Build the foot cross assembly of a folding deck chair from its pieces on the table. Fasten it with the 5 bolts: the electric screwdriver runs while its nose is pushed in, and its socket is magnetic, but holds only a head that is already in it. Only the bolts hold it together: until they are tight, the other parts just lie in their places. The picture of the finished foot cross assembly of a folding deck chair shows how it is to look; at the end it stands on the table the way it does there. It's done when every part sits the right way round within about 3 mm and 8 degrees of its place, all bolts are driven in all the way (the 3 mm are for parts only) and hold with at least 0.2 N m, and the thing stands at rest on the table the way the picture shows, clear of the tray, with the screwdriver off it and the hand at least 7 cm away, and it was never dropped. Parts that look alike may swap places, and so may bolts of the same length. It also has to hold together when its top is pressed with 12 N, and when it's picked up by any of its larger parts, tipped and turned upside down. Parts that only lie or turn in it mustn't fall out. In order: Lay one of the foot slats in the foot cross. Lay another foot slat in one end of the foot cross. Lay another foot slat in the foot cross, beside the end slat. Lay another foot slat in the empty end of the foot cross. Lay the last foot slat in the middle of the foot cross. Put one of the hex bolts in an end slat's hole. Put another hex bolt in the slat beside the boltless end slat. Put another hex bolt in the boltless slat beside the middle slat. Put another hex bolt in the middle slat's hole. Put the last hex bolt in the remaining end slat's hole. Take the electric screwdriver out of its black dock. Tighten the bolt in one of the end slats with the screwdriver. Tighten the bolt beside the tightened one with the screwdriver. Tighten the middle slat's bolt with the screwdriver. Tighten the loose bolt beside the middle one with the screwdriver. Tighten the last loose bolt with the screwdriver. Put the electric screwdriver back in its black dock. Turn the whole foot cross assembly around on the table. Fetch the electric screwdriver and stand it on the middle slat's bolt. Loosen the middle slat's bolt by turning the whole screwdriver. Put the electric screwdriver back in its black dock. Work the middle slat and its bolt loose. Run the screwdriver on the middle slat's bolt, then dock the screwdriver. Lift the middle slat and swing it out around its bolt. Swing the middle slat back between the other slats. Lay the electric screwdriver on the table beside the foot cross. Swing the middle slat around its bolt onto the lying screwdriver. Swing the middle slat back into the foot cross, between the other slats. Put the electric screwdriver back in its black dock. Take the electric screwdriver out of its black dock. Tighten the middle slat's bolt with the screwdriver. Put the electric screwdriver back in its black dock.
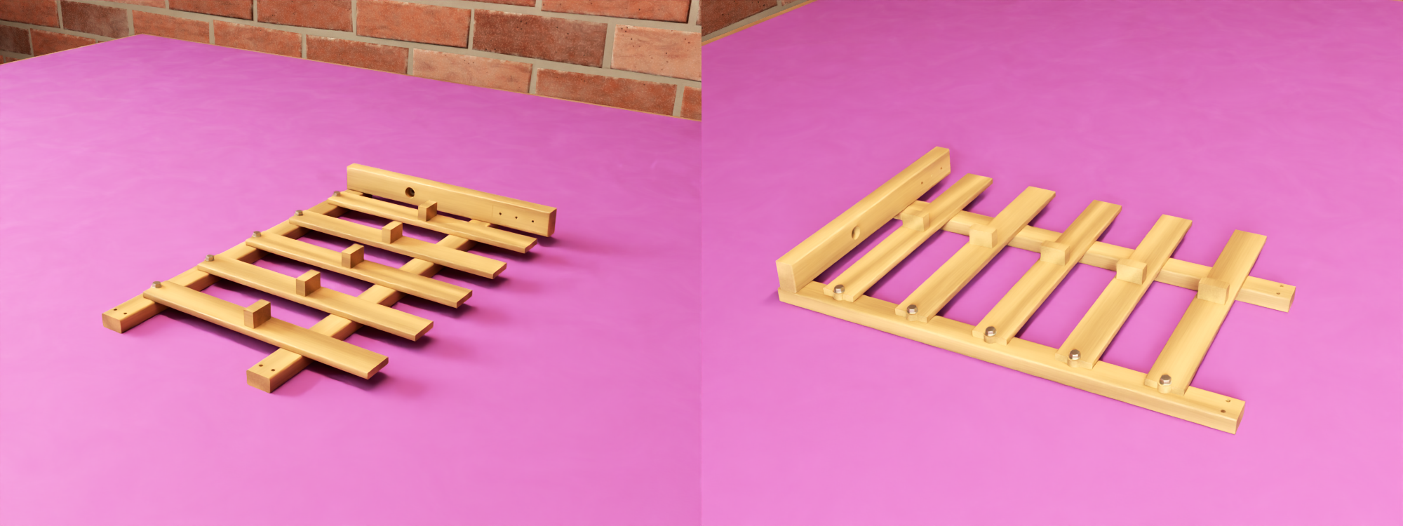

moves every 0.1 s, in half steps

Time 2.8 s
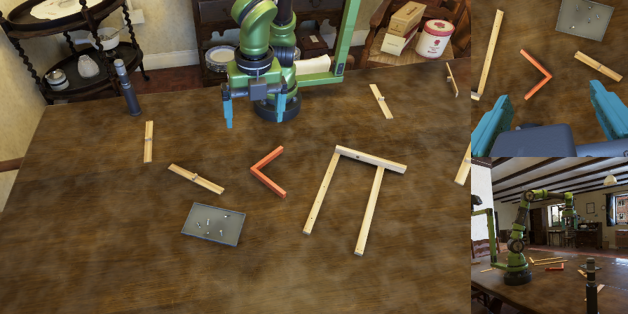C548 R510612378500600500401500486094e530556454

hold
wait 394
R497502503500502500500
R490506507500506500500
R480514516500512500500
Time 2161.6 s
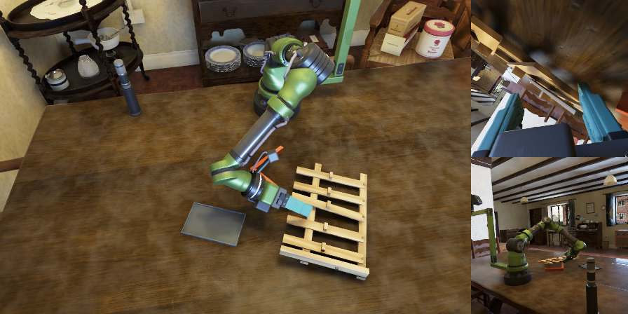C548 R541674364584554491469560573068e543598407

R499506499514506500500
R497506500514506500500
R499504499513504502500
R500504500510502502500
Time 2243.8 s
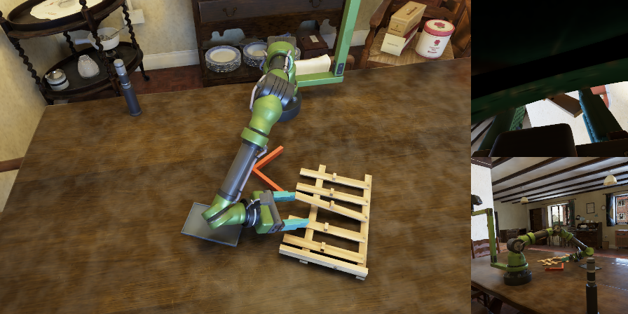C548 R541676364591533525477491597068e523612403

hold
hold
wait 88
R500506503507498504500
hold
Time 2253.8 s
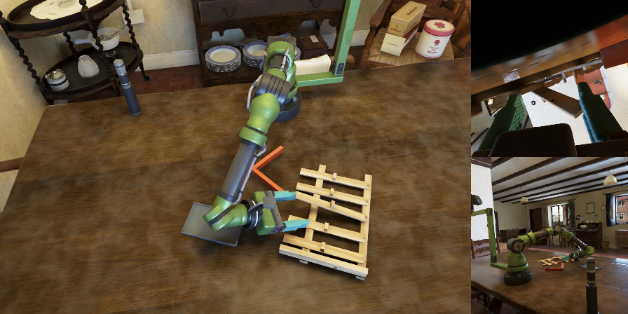C548 R541676364589535529476483596068e522612403

R500506503510498505500
R500506503508498506500
hold
hold
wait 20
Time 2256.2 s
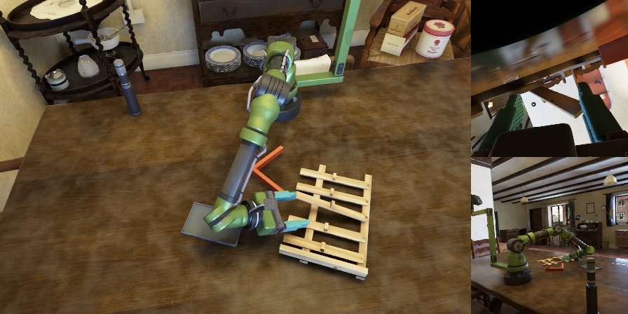C548 R541675364589535530475481595067e521612403

hold
hold
hold
hold
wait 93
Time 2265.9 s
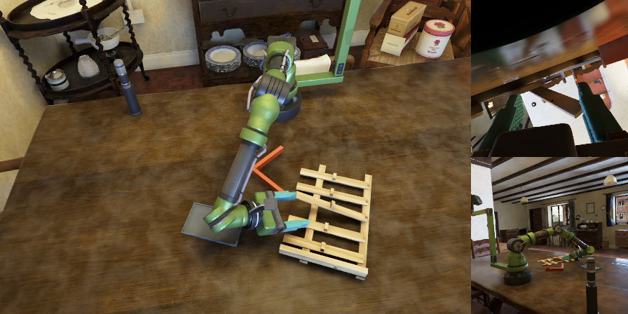C548 R541675364589535530475481595067e521612403

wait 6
R501508504500500500500
R500510506496502498500
R500510506494502500500
R500510506494500500500
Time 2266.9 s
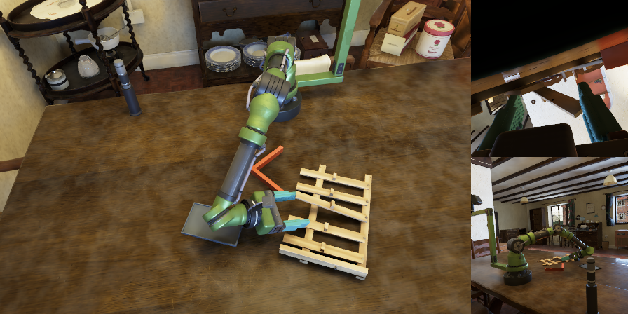C548 R541676364590534528476486596068e521612403

R500510506494500500500
R501512504494500500500
R501510504494500500500
R500510506493500498500
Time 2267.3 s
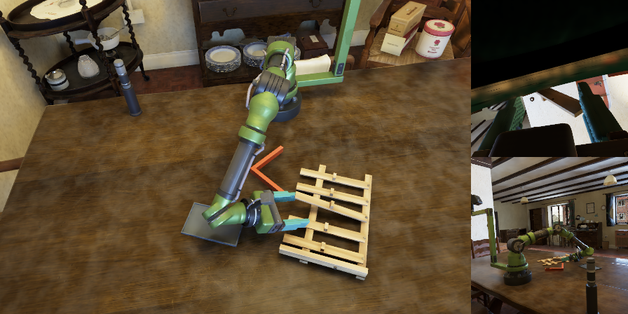C548 R541676364591534525476493597068e521611404

R500510506493500498500
R500510506494502500500
R498512504494502500500
R498512504493500498500
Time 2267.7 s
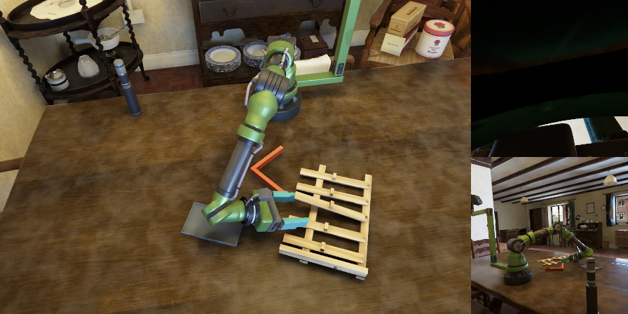C548 R541677365592533521478500597068e521610404

R498512504493500498500
R500512506494500500500
hold
R500508503501500504500
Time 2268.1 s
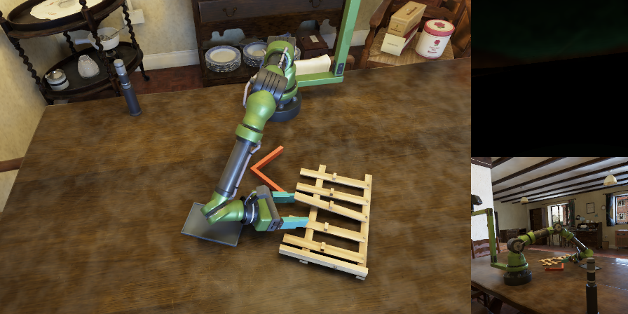C548 R541678365593532519478506597068e520610404

R500508503
hold
hold
hold
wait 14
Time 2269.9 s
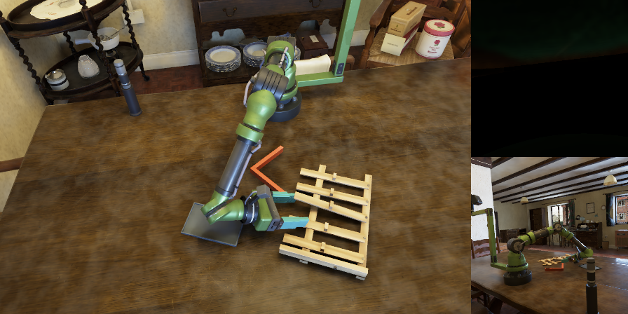C548 R541678365593532519478506597068e520609404

hold
hold
hold
hold
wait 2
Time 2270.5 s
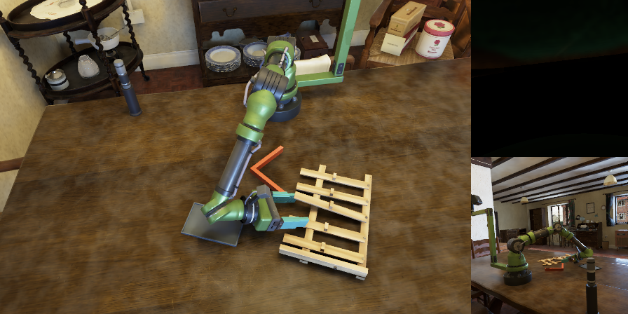C548 R541678365593532519478506597068e520609404

hold
hold
hold
hold
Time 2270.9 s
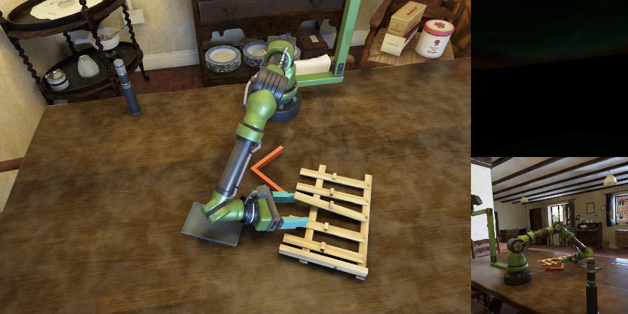C548 R541678365593532519478506597068e520609404

hold
hold
hold
hold
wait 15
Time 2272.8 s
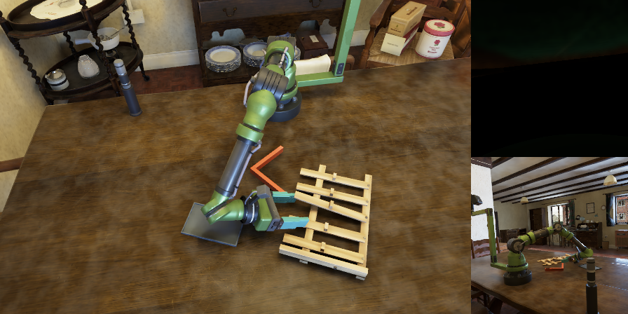C548 R541678365593532519478506597068e520609404

hold
hold
hold
hold
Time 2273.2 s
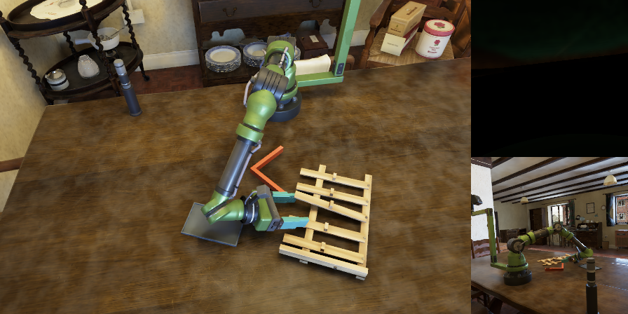C548 R541678365593532519478506597068e520609404

hold
hold
hold
hold
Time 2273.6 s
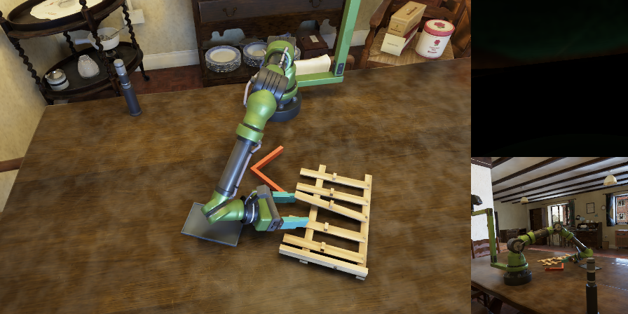C548 R541678365593532519478506597068e520609404

hold
hold
hold
hold
